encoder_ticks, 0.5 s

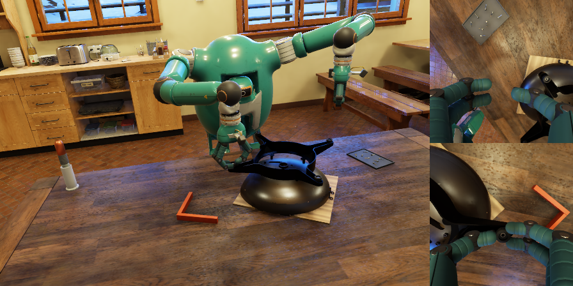R joints 93 38 -57 63 78 -97 117, 611 -137 147, 0 0 -100, 26 -97 0, 11, tips 0 -14 128, 12 14 130, -12 13 130. L joints 114 88 -88 113 -73 85 18, 440 299 243, -1 0 -100, 87 -50 0, 25, tips 0 22 129, 12 -21 131, -12 -20 131. Torso joints 442. Base. Camera 1452 -291 614, -91 11 -41, 15 99 -8
3110,2482,1397,2765,2932,944,3381,11,0,-14,128,12,14,130,-12,13,130,3349,3051,1048,3331,1217,3018,2249,25,0,22,129,12,-21,131,-12,-20,131,442,0,0,2048

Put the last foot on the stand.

3105,2484,1398,2772,2930,946,3384,0,0,-12,127,12,11,129,-12,11,129,3349,3050,1048,3331,1216,3018,2250,25,0,21,129,12,-20,131,-12,-20,130,442,0,0,2048
